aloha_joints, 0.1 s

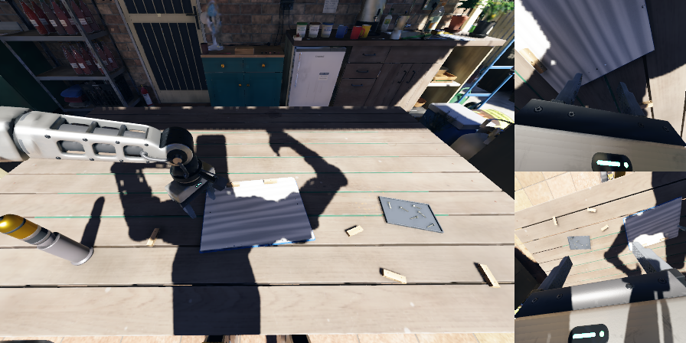R joints 0 126 40 109 -41 107 -139, 280 -290 435, 0 0 -100, 0 100 0, 110. L joints 94 43 -113 114 -96 70 -53, 383 163 56, -1 0 -100, -83 56 0, 64. Torso joints 366. Base. Head 1 47. Camera 119 1 479, 68 1 -73, 2 -100 0
[1.633, 0.752, -1.977, 1.990, -1.678, 1.216, -0.925, 0.58, -0.007, 2.191, 0.702, 1.908, -0.717, 1.872, -2.431, 1.00, 0.366, 0.000, 0.000, 0.000, 0.016, 0.821]

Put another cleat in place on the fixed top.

[1.693, 0.943, -2.026, 2.132, -1.703, 1.228, -0.786, 0.58, -0.010, 2.210, 0.715, 1.873, -0.705, 1.893, -2.441, 1.00, 0.357, 0.000, 0.000, 0.000, 0.016, 0.819]
